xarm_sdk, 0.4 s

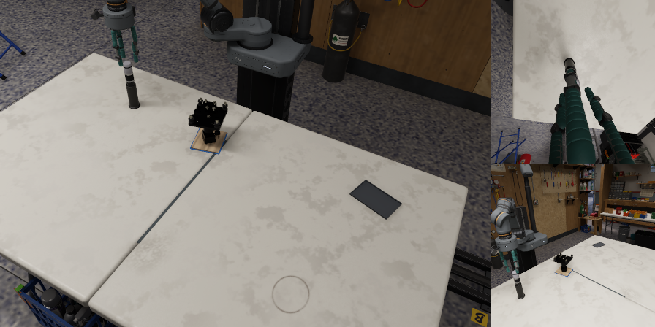R 459 -346 222, 1 0 -100, 52 85 1, 53. Base. Camera 1547 648 1098, -65 -29 -71, -44 90 4
arm.set_servo_cartesian([458.9, -346.0, 222.2, 179.6, 0.2, 148.4])
arm.set_gripper_position(352)
base.move(0.0, 0.0, 0.0)

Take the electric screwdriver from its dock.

arm.set_servo_cartesian([459.6, -346.4, 200.7, 179.6, 0.2, 148.4])
base.move(0.0, 0.2, 0.0)
